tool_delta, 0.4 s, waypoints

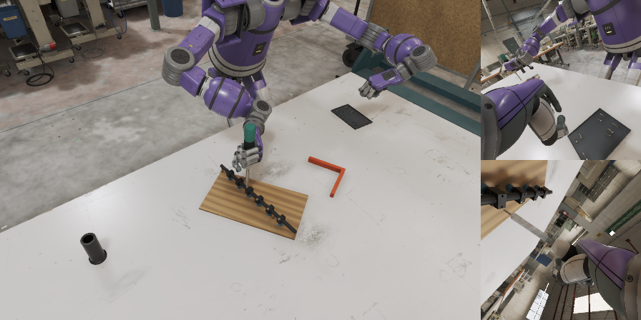R -23 642 656, -77 2 -64, 64 3 -77, 0, tips 35 64 103, 20 37 69, 6 36 68, -10 33 62. L 484 701 1079, -19 97 18, 96 14 26, 1, tips 18 -35 107, 18 -59 108, 6 -44 74, -10 -40 66. Base. Camera 1596, 0 69 72, 100 -1 0

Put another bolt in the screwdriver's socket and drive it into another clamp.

R499500500500501500500t499501499i501509489m499507490r500510492 L516507541492494533501t500500500i500500500m500500500r500500499 B500500500
